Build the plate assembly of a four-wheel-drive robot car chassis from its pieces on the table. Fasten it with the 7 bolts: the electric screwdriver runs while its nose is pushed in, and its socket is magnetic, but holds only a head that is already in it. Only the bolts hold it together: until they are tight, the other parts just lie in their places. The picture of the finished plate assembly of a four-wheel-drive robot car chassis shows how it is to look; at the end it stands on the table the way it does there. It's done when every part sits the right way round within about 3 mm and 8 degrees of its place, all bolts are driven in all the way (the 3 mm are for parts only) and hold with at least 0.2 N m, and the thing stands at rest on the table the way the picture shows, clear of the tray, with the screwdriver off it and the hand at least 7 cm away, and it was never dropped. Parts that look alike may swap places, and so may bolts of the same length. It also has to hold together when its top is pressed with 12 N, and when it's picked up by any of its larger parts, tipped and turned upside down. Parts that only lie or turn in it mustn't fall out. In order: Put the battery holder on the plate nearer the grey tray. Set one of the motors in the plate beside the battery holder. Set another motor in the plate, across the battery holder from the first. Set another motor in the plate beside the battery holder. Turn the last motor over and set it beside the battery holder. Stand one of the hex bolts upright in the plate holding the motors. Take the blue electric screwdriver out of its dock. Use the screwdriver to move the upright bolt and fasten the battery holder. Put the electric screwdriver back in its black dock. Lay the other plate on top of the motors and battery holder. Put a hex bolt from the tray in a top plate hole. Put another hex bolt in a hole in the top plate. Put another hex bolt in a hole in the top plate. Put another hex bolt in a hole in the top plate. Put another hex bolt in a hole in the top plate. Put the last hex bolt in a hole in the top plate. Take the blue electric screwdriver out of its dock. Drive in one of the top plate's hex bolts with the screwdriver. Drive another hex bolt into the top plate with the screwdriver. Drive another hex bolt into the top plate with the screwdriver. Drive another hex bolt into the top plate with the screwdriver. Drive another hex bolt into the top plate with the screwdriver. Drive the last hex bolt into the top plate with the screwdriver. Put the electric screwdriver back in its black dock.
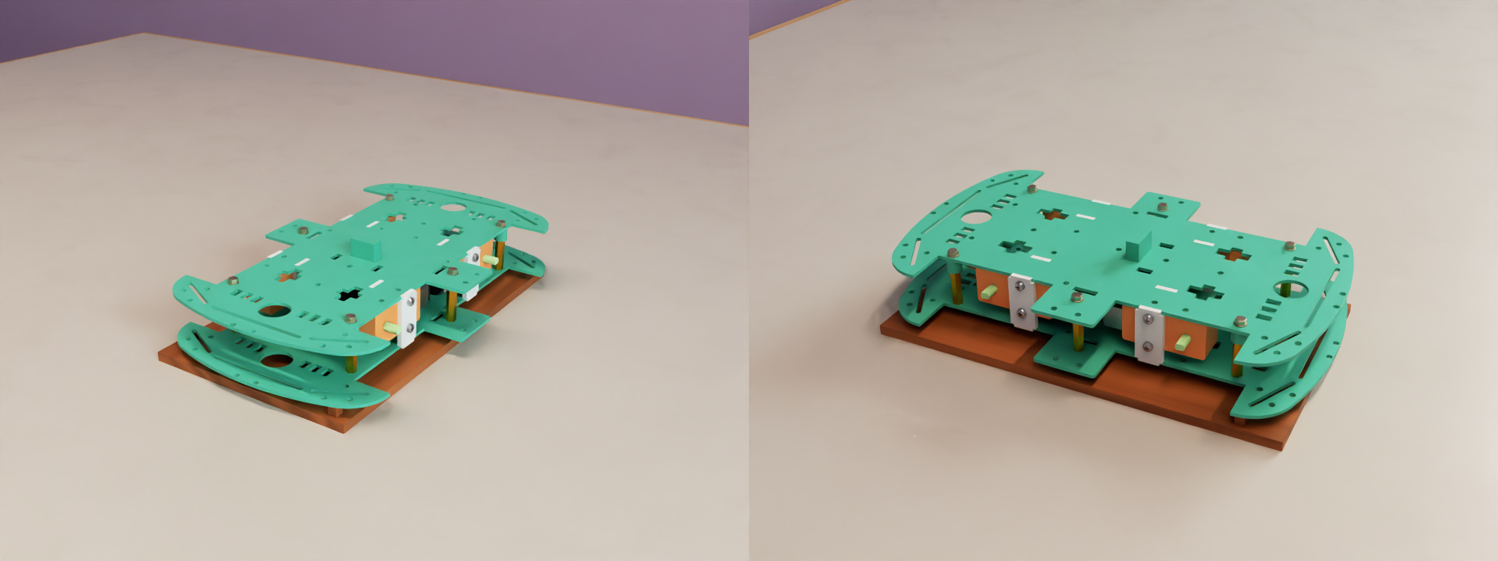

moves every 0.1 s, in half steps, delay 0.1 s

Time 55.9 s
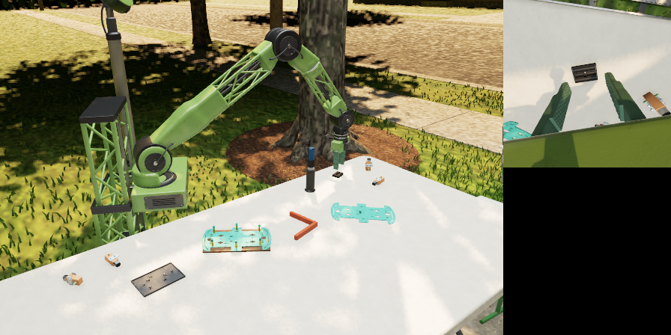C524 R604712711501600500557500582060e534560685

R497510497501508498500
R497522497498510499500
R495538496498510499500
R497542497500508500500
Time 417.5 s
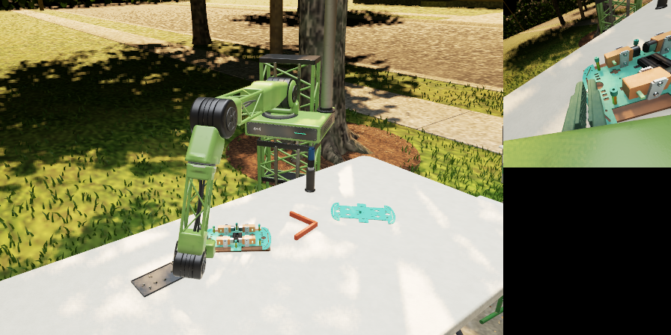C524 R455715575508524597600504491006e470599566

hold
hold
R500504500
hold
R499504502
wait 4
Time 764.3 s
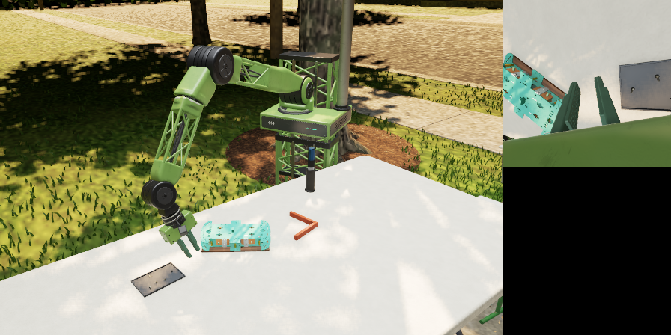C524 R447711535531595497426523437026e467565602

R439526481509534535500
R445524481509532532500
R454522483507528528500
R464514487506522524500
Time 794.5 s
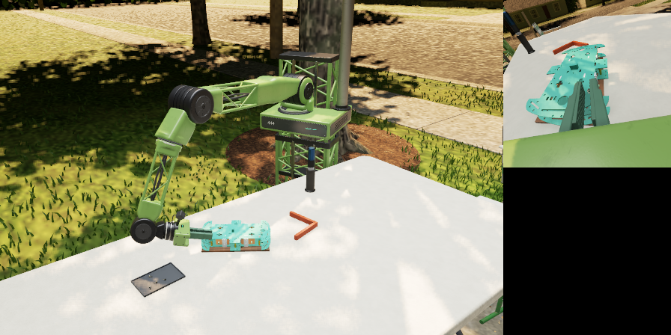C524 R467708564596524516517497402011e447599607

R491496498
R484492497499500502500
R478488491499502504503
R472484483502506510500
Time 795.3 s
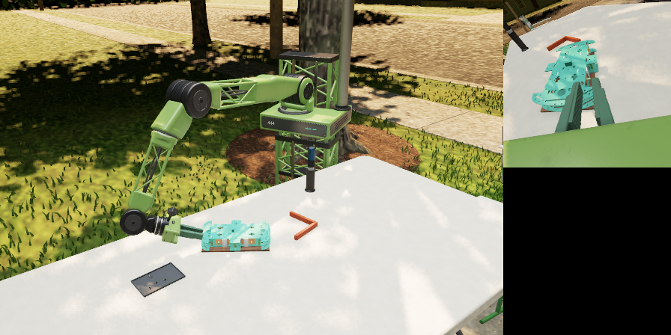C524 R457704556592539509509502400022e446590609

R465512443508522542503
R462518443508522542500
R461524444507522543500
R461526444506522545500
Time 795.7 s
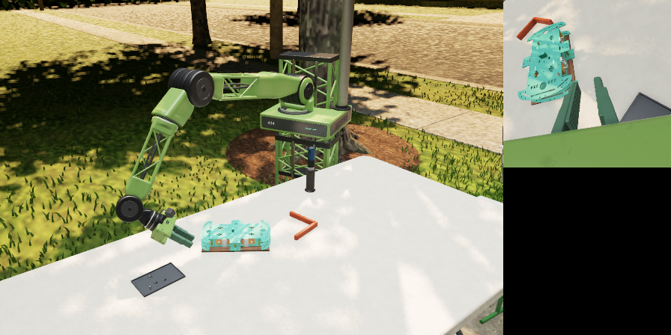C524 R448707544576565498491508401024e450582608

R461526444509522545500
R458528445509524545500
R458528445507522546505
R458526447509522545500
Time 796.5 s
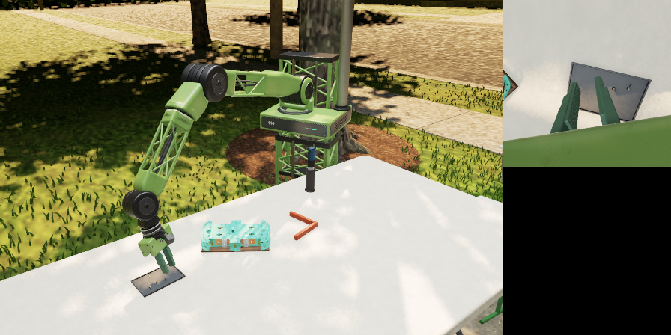C524 R430717522522597491456502410026e463579600

R491506486502504513500
R497502495
hold
hold
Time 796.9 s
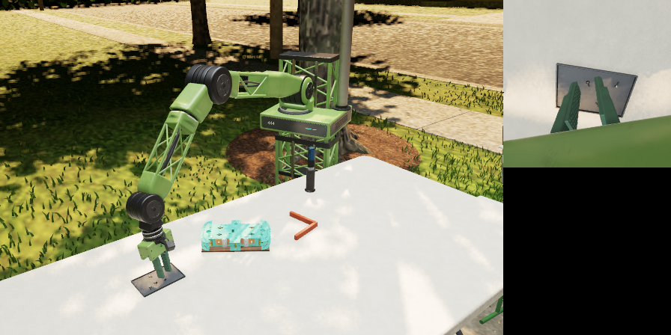C524 R428717519515599492453500412026e464579599

hold
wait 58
R501502498500502500496
R501506498500500500500
R503514500500498500492
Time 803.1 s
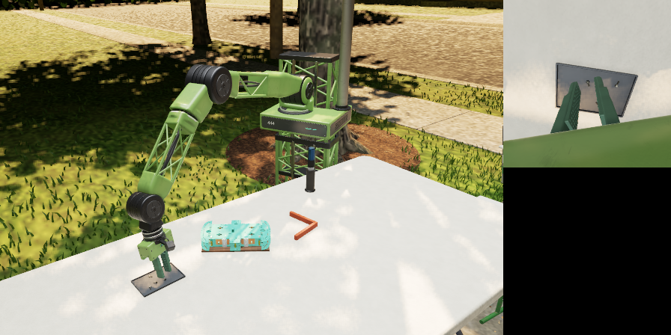C524 R429718519515599492453500412022e465580599

R506520500
R507520498
R504518498
R501514498
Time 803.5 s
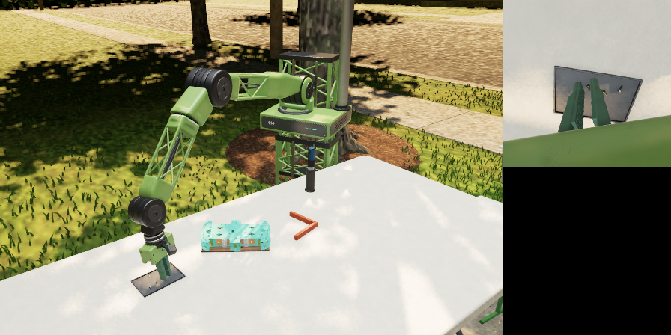C524 R430722519515599492454500411013e465583598

R500510500
R500508500
R500504500500500500503
R500502500
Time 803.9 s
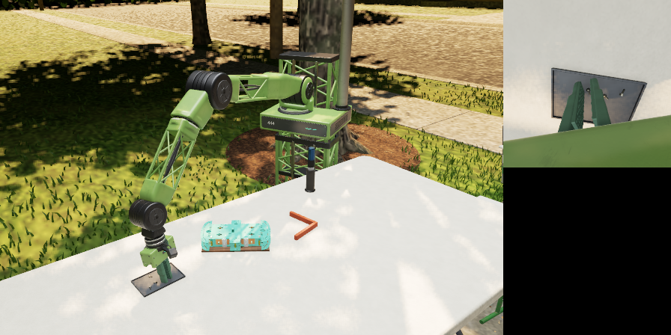C524 R430724519515599492454500411013e465584597

R500500500500500500497
hold
hold
hold
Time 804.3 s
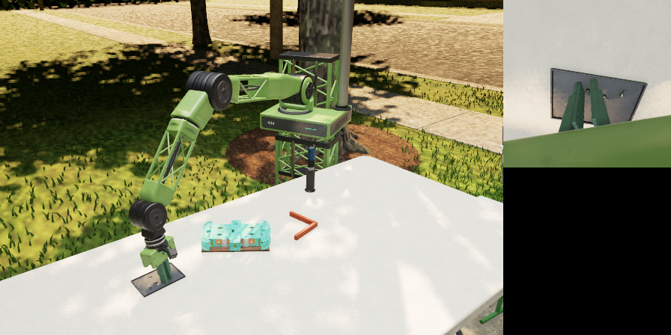C524 R430724519515599492454500411012e465585597

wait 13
R500500500500500500489
hold
hold
hold
hold
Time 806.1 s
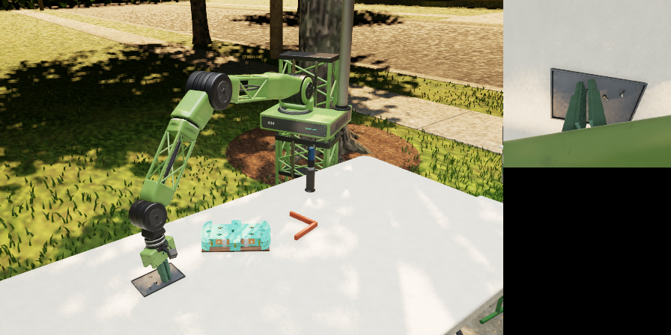C524 R430724519515599492454500411006e465585597

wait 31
R500498500
R500494500
R503486503
R506474508498500496500
R513466519495498488500
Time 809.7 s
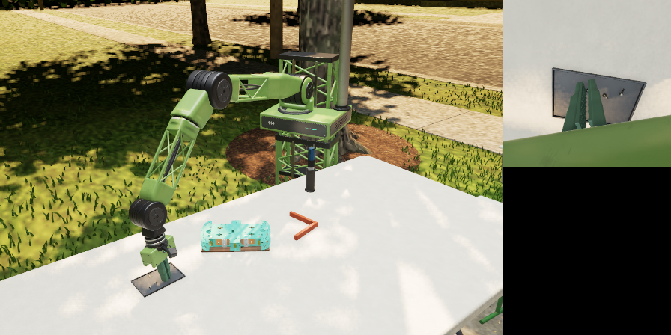C524 R430722519515598492454500411006e465581598

R521464537490498478500
R532466555487498470500
R543464567483496461500
R547464576481496454500
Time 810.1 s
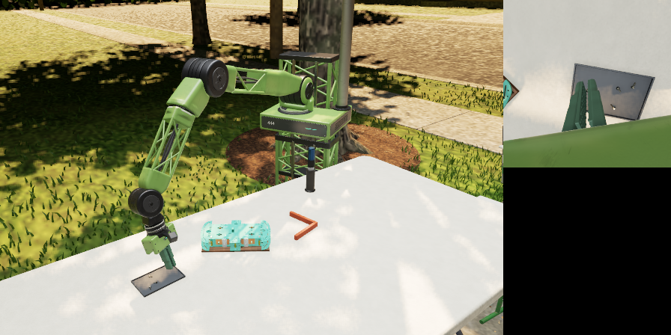C524 R436714529532593484455500411006e458570606

R549464580478496452500
R551462585478494452500
R551462585480494450500
R549466586478494449500
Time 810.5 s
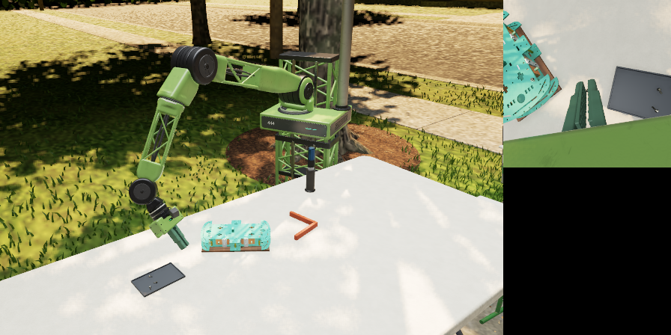C524 R447707547562574473459501409006e448565616

R547474586478494449500
R545482588478494449500
R544492589480496450500
R539498585480496453500
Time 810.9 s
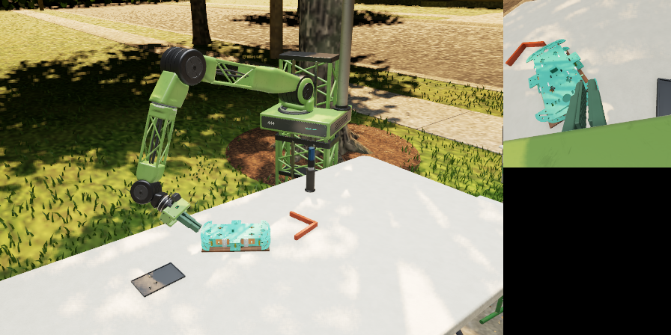C524 R457702563582546467462500407006e439569622

R535502576482494457500
R528504562484496464500
R518504543490498475500
R510502525493498486500
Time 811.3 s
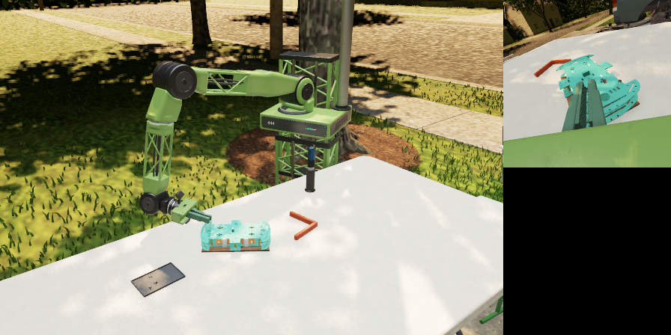C524 R465702581593511464464499407006e429585626

R506502511
R503502503500498497500
hold
hold
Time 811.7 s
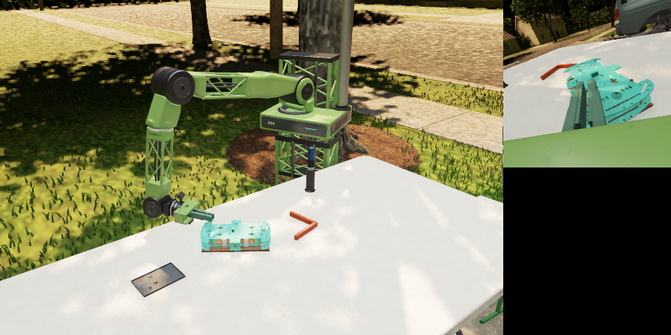C524 R466702583594506466466499406006e429586626

hold
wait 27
R500502500
R502506501
R502510501
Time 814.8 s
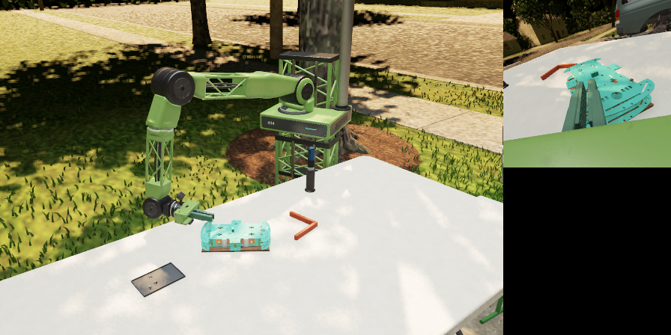C524 R466703583594506466466499406006e429587626

R500512500
R500514500
R500512500
R500508500
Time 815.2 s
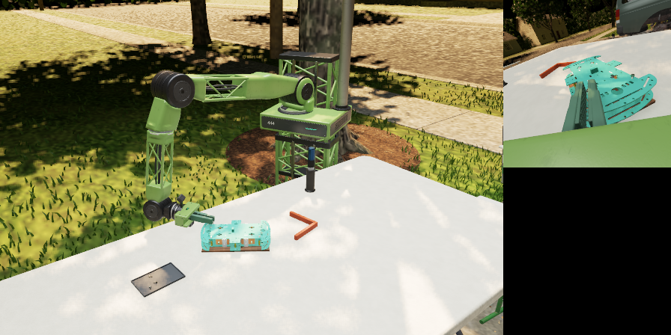C524 R466706583594506466466499406006e429590625

R500504500
R500504500
R500504500
hold
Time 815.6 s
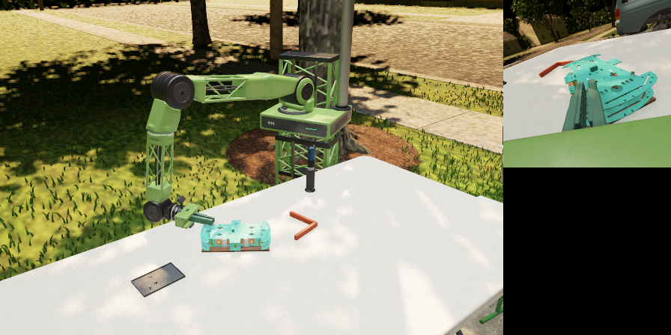C524 R466706583594506466466499406006e428590625

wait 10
R500502500
hold
R500504500
R500504500
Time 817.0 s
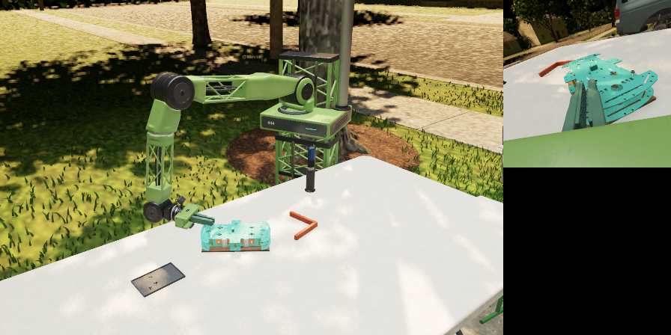C524 R466707583594506466466499406006e428591625

R500504500500500500514
R500502500502500501505
hold
hold
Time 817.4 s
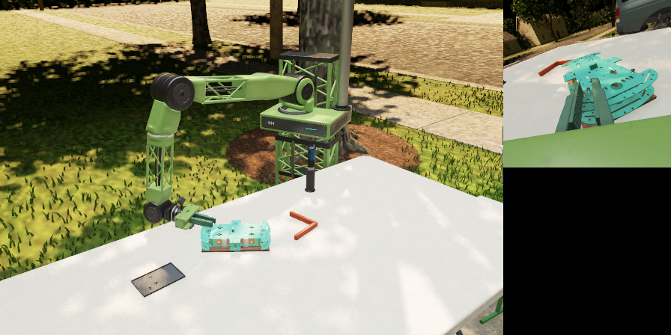C524 R466707583594507466466499406012e428591625

hold
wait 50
R497500500
R493498502
R488494505
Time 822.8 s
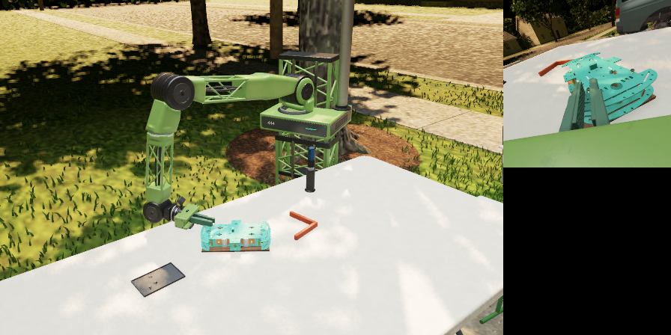C524 R466707583594507466466499406011e428591626

R480490504499500502506
R474486496500500506500
R472484486502498513500
R473484471504496522500
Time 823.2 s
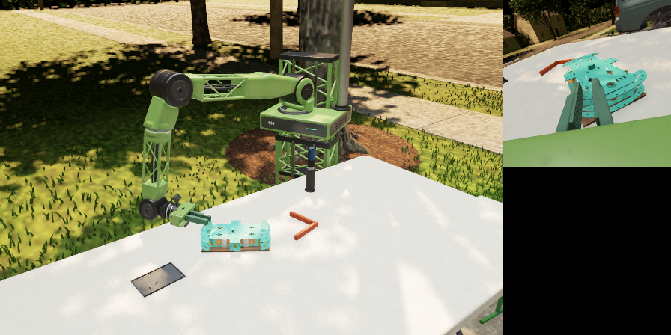C524 R460705582593512466466498406017e427587628

R473486455506494529500
R471492442508494536500
R467496434508494542506
R466502427510494546500
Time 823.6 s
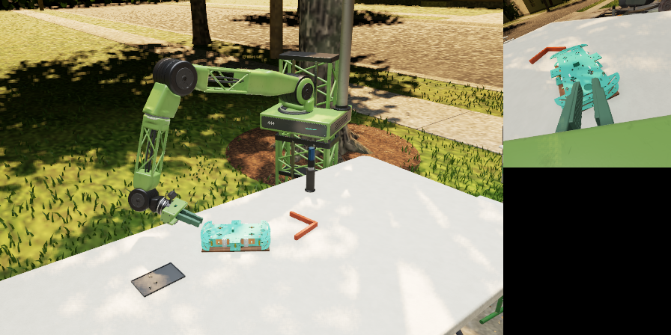C524 R453702570588538472472495404022e434575624

R463508424510492549504
R460518422509492550500
R458524420509492550500
R457530422512494550500
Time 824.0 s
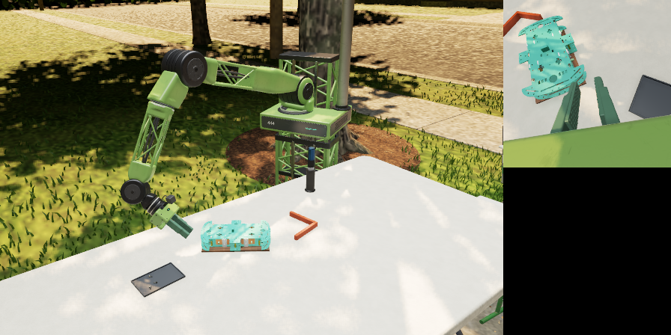C524 R444706553570569481480493402026e444569617

R457532422510494552500
R454532422509492550500
R451532422509492550500
R451532422510492552500
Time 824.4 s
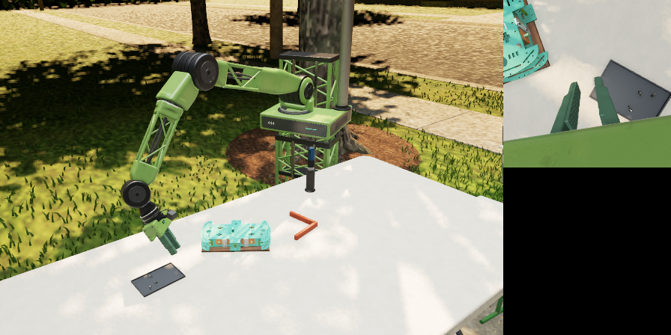C524 R435711538544589489487494401026e452570610

R455528424510492552500
R460524430509494545500
R464520441507494538500
R472514459505496531500
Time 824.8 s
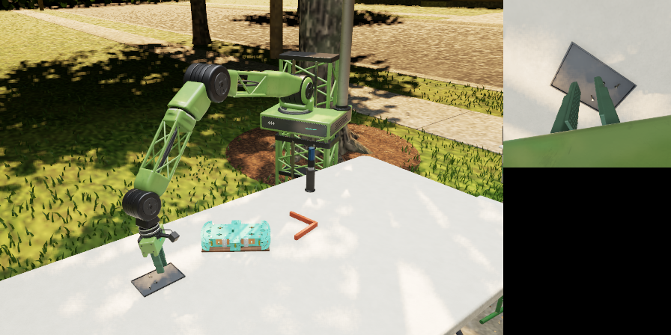C524 R424716520509600498495499400026e465581598

R484510476504498520500
R492506488502498510500
hold
hold
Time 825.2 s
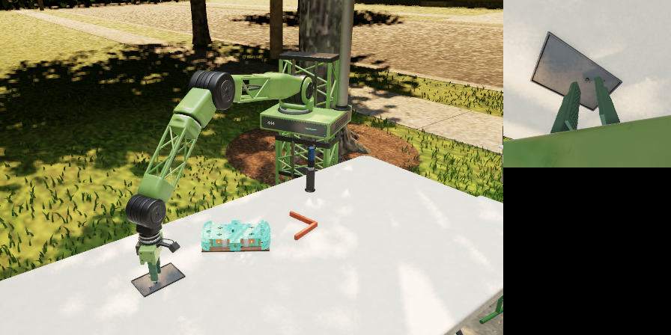C524 R422717516500600500496500400026e467584596

hold
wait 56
R500502500500500500496
R503508500
R506514500500498500487
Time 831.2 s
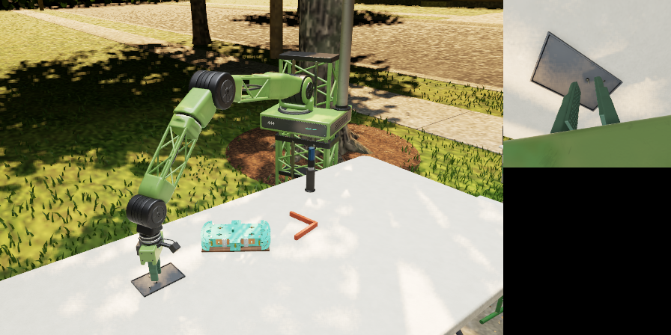C524 R422718517500600500496500400022e468584596

R507520501
R507522501500498500500
R504522501500498500500
R500516500
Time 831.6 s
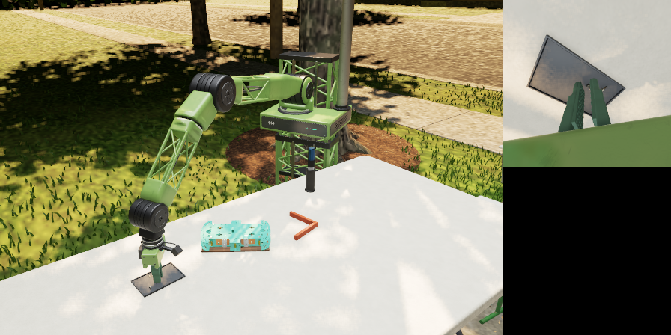C524 R423722517500600500498500400013e468587595

R500510500
R500506500
R500504500500500500503
R498502499
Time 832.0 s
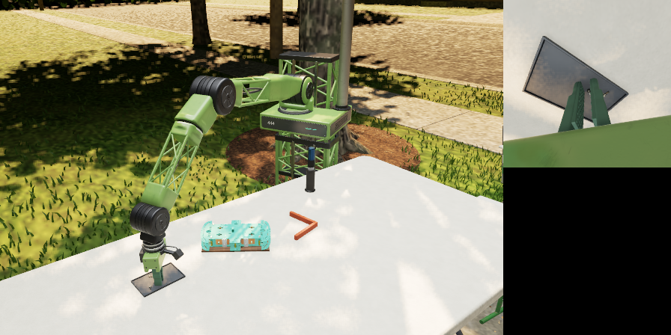C524 R423724517500600500498500400013e468588594

R498500499500500500497
R500500500
hold
hold
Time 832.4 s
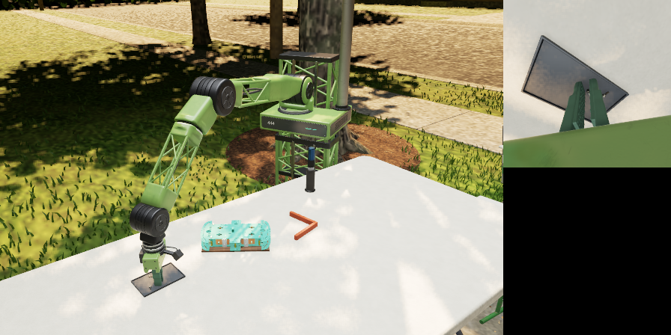C524 R423725517500600500498500400011e468589594

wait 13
R500500500500500500489
hold
hold
hold
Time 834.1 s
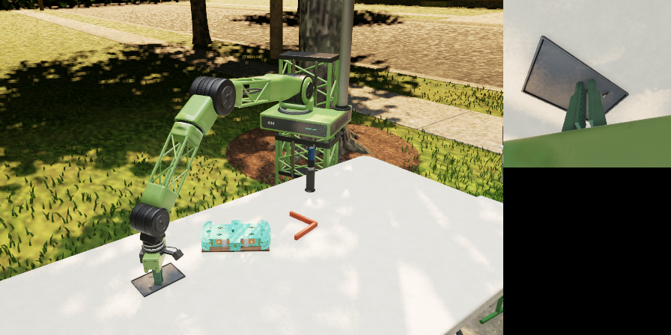C524 R423725517500600500498500400006e468589594

hold
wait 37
R500496500
R500492500
R503482503498500499500
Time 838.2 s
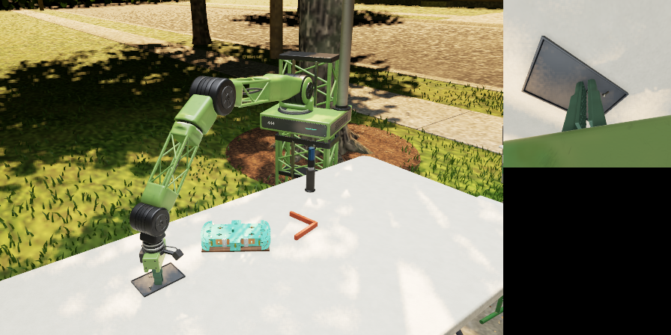C524 R423724517500600500498500400006e468588595

R509474508498502496500
R521468521496504489500
R535468536494508479500
R549466551493510472500
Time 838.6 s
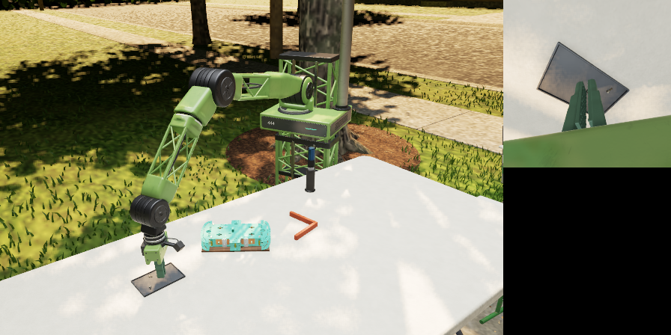C524 R428717521508600497494497400006e467578598

R561468561491512465500
R567468567489514461500
R567468569487516460500
R568468571487516460500
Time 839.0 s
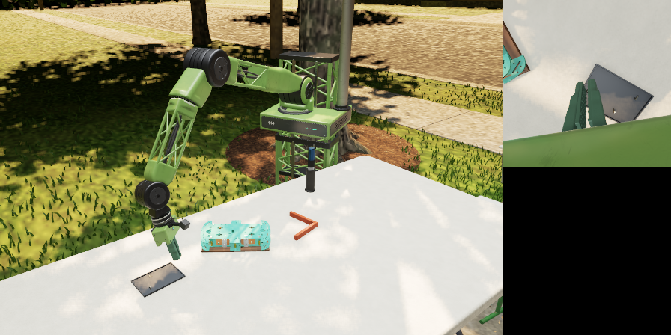C524 R442711535532594486482491402006e462563606

R568468571490514460500
R568470571490514460500
R567474572487516460500
R567478572486516458500
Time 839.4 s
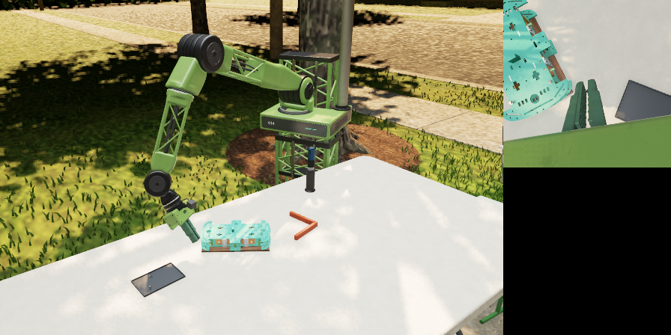C524 R457705551555579473468490406006e456554614

R567484572489514458500
R565492571489514458500
R563494571486516458500
R561496573486516458500
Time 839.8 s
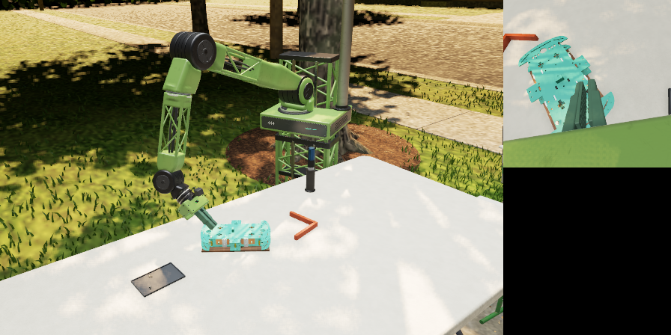C524 R472702567572556459455493411006e448556620

R561498573487514460500
R557500566488512463500
R548504558489512467500
R535506544493508475500
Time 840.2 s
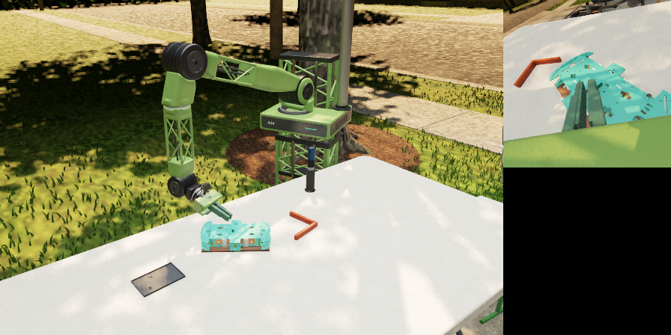C524 R484702581579531447444499417006e440567622

R525506530496504483500
R514504515498502490500
hold
hold
